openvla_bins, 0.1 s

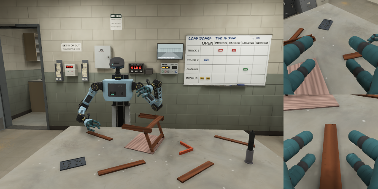R -400 291 1480, 81 33 -48, -55 15 -82, 46, tips 19 -31 131, 19 31 131, -19 31 131, -19 -31 131. L -10 -3 1438, -70 45 -56, -67 -13 73, 46, tips 19 31 131, 19 -31 131, -19 -31 131, -19 31 131. Base. Camera 625, 0 -98 -18

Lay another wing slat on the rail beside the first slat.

128 129 128 128 128 128 104 128 128 128 128 128 128 128 128 128 128 128 128 128 128 128 128 128 128 106 128 128 128 128 128 128 128 128 128 128 128 128 128 128 128
